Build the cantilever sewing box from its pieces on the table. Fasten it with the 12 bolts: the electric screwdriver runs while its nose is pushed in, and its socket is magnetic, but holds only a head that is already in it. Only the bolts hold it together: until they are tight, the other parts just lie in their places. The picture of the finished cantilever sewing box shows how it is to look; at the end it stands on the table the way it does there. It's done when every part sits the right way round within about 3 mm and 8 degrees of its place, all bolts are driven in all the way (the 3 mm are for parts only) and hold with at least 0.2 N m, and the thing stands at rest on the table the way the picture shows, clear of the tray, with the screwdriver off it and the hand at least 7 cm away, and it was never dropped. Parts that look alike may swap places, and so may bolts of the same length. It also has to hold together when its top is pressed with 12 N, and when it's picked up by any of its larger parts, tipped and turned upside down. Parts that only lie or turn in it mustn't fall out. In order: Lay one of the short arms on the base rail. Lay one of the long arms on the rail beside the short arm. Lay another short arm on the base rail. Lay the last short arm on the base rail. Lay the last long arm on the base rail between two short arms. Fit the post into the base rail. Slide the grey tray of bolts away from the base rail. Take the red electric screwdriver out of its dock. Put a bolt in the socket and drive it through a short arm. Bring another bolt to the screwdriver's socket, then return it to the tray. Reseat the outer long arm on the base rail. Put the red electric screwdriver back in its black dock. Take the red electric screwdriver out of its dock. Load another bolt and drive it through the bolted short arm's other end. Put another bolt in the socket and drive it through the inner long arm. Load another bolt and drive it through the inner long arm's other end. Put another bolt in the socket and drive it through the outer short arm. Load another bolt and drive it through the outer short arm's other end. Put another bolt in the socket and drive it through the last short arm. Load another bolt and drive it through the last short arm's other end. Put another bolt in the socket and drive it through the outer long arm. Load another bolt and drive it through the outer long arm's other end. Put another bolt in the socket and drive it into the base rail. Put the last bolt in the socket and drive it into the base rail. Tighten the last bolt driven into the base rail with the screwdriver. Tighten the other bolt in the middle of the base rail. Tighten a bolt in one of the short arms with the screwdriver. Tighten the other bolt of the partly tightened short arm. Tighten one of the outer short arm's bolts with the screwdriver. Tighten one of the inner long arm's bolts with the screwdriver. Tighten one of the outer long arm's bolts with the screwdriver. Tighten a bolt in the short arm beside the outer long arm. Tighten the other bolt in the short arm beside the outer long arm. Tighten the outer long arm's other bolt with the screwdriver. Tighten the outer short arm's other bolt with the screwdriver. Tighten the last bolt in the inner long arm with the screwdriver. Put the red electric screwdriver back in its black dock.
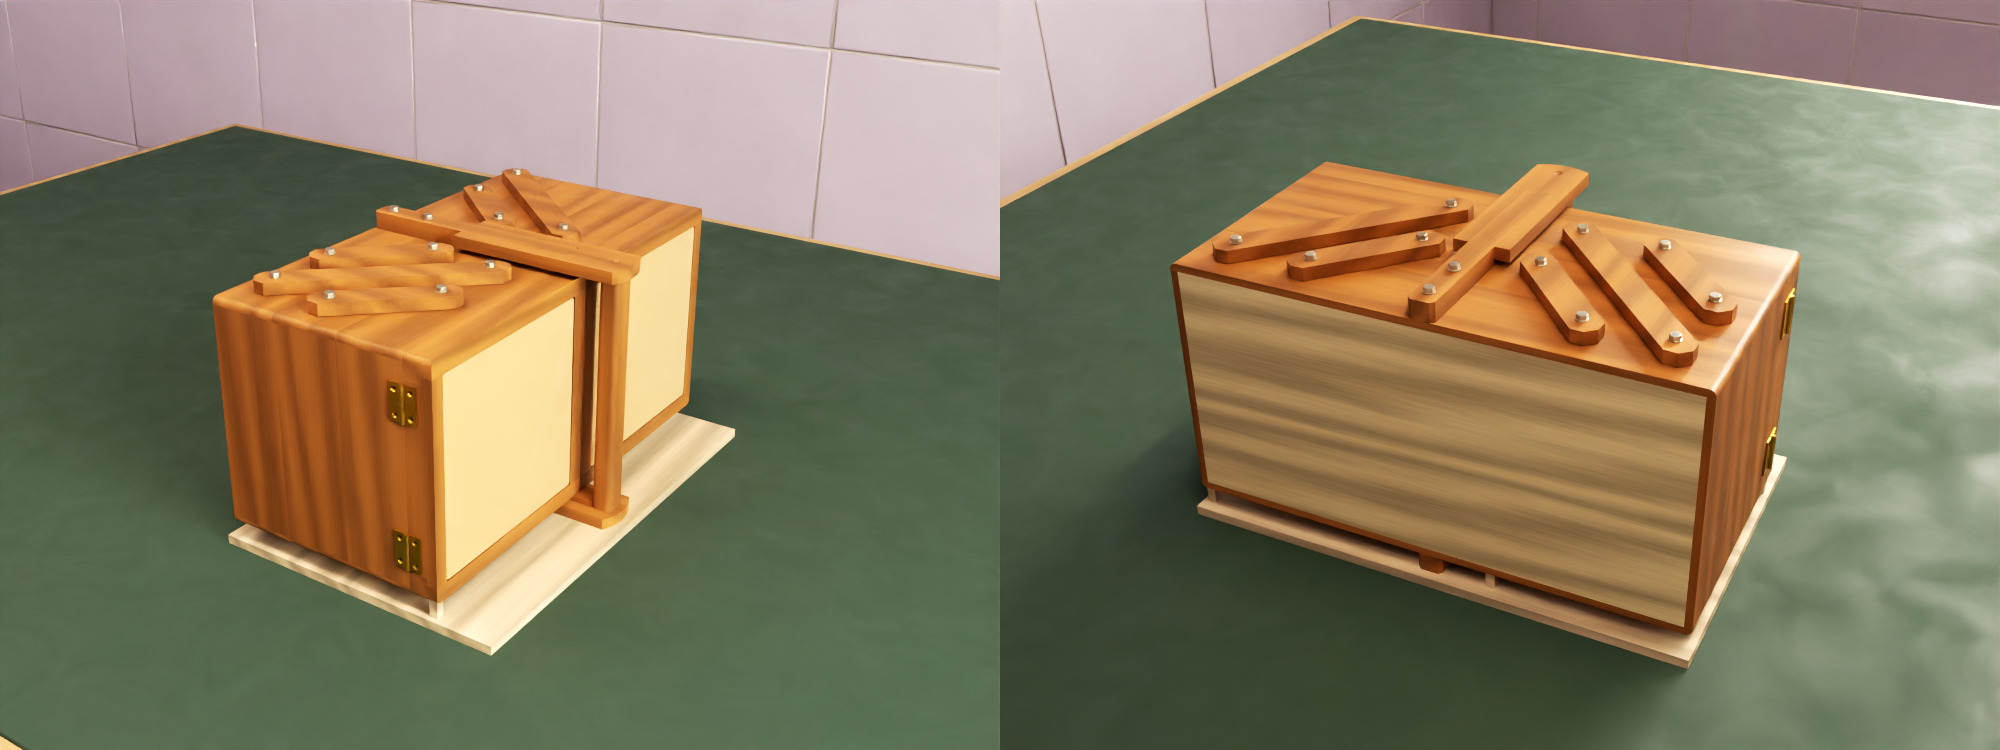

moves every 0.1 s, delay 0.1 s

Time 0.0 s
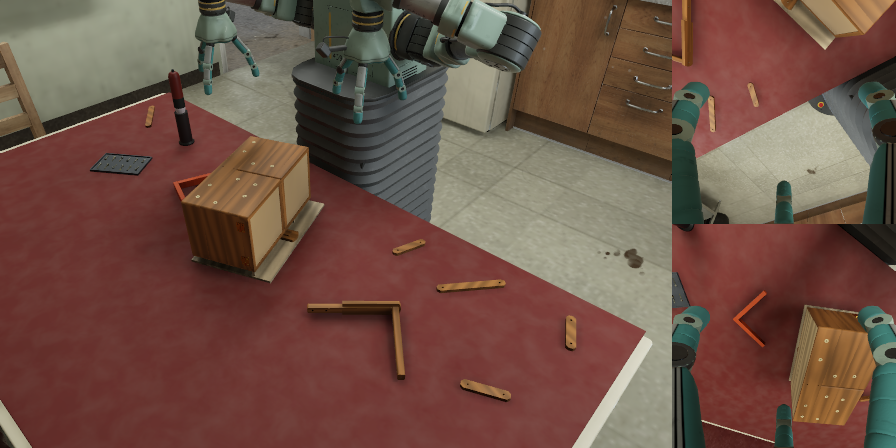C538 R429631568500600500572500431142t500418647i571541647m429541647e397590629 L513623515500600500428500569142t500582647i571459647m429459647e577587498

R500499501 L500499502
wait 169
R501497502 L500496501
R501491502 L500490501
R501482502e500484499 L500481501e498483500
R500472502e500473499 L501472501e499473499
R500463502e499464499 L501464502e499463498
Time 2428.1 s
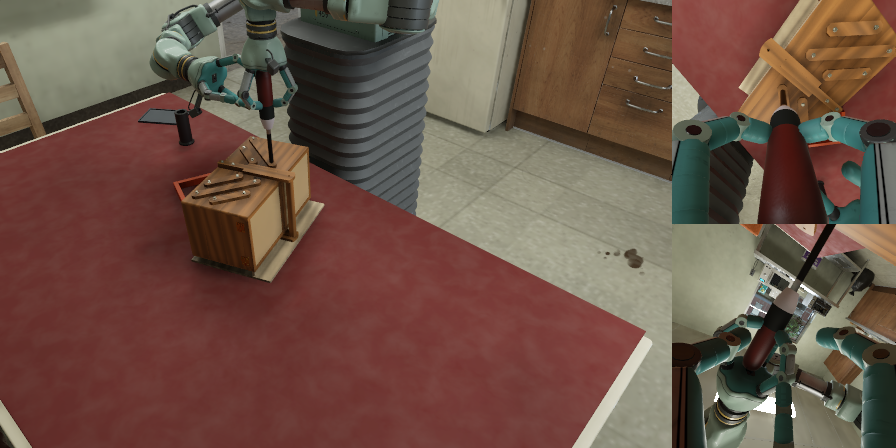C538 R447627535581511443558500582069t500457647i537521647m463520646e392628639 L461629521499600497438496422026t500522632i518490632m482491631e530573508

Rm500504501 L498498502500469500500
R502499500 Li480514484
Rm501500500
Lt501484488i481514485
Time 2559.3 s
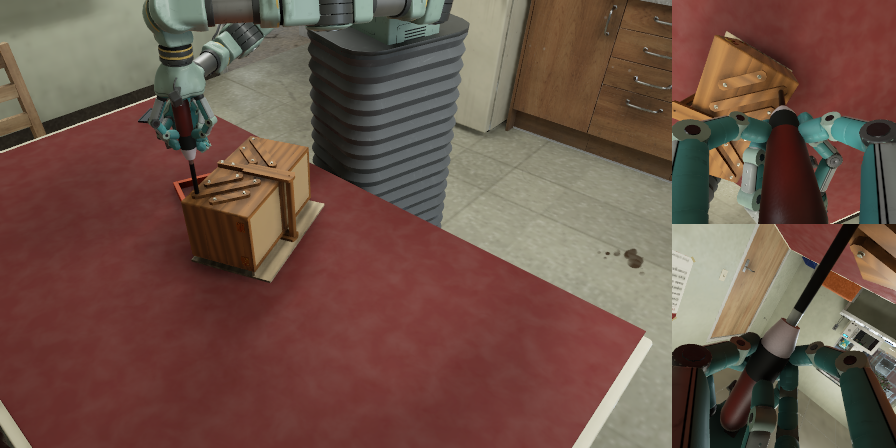C538 R426635493531512406595501531021t500467646i510508641m494509640e437622613 L423630491495600497422494438026t500522632i519490632m483490632e495573513

L501502502
Rm503485495 Li479513483
Ri485480485 Lt501485489
Rm502485495
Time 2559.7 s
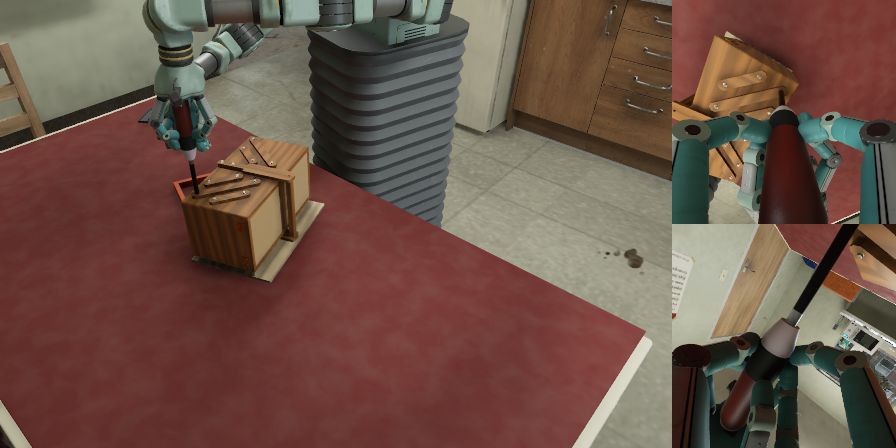C538 R426635493531511406595501531021t500467646i510508641m494509640e437622613 L423631491495600497422495438026t500522632i519490632m482490632e495574513

R504498503m501485496 L502502502
hold
R503498503t500533485m500486497 L501503502i479513482
Ri486480486
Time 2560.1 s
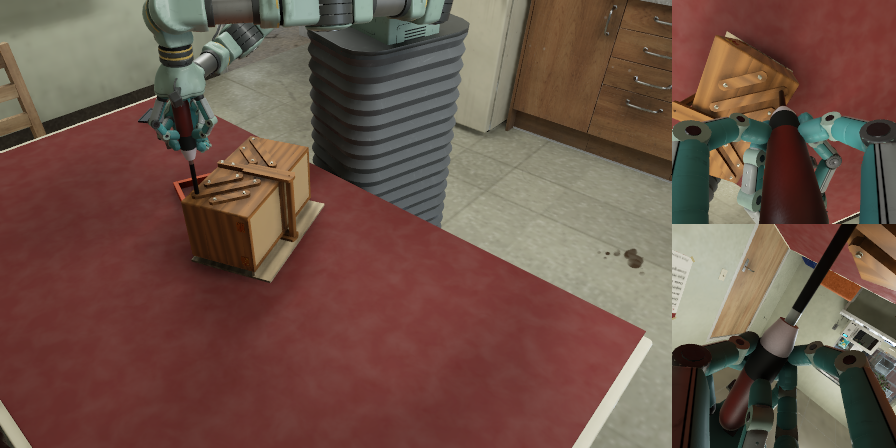C538 R426635493531511406595501532021t500466647i509507641m494508640e437622613 L424631491495600497422495438027t500523632i518490632m482491632e495574513

Rm499486498 Li480513484
R503498503m498486498 Li481512484
Ri487479485
Rm497486498 Li480513483
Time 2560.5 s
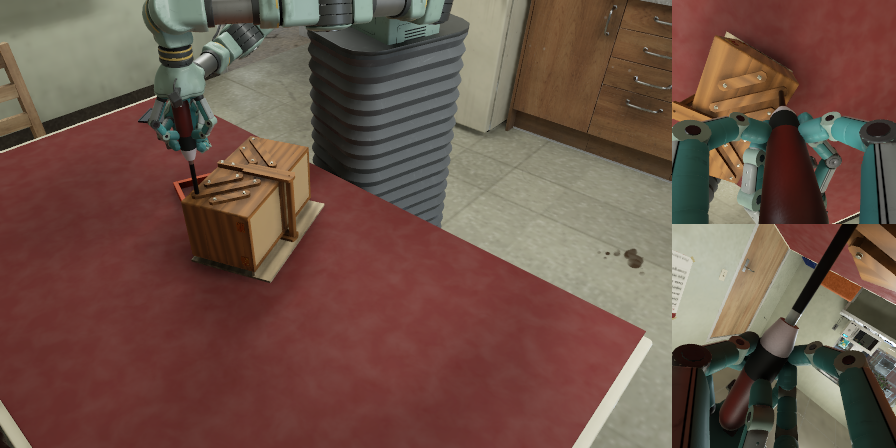C538 R426635493531511406595501532021t500466647i509507641m494508640e437623613 L423631491495600497422495438027t500522632i518490631m482491631e495574513

Lt501485489i479513483
R503498503500500499500t501534484m496487498 Lt501485489
Ri488478485m496487499 Lt501485489i480513484
Rt501534484m495487499 Lt501485489
Rt501534484 Lt501485489
